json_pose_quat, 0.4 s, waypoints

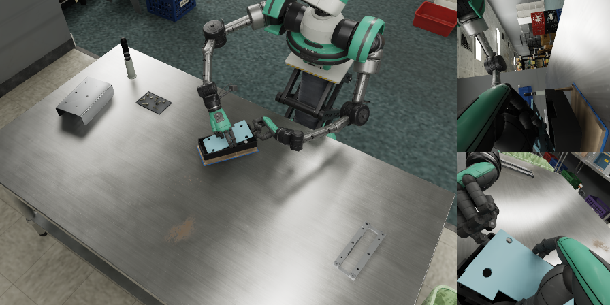R 593 -122 85, -16 12 -98, 62 79 0, 81, tips 15 1 125, 23 97 125, 6 98 126, -10 43 56, -22 42 51. L 529 -53 93, 43 -77 -46, 78 58 -25, 0, tips 21 -44 81, 17 -47 124, 7 -43 74, -10 -41 66, -22 -39 59. Base. Camera 1531 500 1349, -53 -35 -77, -55 84 -1
{"right": {"position": [0.593, -0.122, 0.085], "rotation": [0.098, -0.325, -0.940, -0.033], "gripper": 0.081, "thumb": [0.015, 0.001, 0.125], "index": [0.023, 0.097, 0.125], "middle": [0.006, 0.098, 0.126], "ring": [-0.010, 0.043, 0.056], "little": [-0.022, 0.042, 0.051]}, "left": {"position": [0.529, -0.053, 0.093], "rotation": [0.406, 0.325, 0.791, -0.323], "gripper": 0.000, "thumb": [0.021, -0.044, 0.081], "index": [0.017, -0.047, 0.124], "middle": [0.007, -0.043, 0.074], "ring": [-0.010, -0.041, 0.066], "little": [-0.022, -0.039, 0.059]}, "base": [0.000, 0.000, 0.000]}

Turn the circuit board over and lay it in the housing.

{"right": {"position": [0.594, -0.121, 0.085], "gripper": 0.067, "thumb": [0.015, 0.017, 0.126], "index": [0.023, 0.088, 0.127], "middle": [0.006, 0.092, 0.125]}, "left": {"position": [0.529, -0.054, 0.094], "rotation": [0.409, 0.318, 0.793, -0.321], "thumb": [0.020, -0.045, 0.081], "index": [0.016, -0.050, 0.125], "little": [-0.023, -0.038, 0.059]}, "base": [0.000, -0.001, 0.000]}
